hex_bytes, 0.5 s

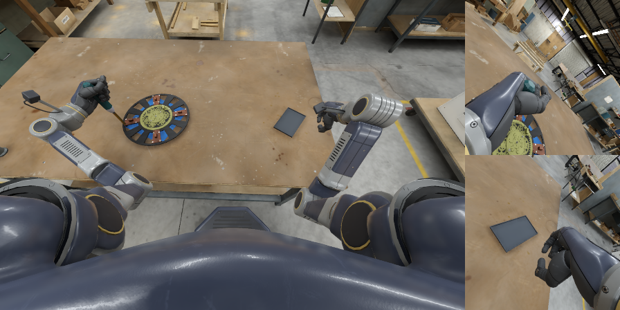R 327 478 360, 0 100 0, 17 0 99, 3, tips 17 33 107, 18 61 108, 6 43 74, -10 40 66, -21 39 60. L -433 389 476, 86 6 51, 51 3 -86, 0, tips 35 -65 102, 21 -41 65, 5 -40 66, -9 -34 61, -22 -33 58. Base. Head 0 64. Camera 1350, 0 90 44, 100 0 0

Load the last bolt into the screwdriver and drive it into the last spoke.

7F7800802800800800F738008008008008008008008008008008008008008008007AD808811800800800FFF800800800800800800800800800800800800800800800800800800800800
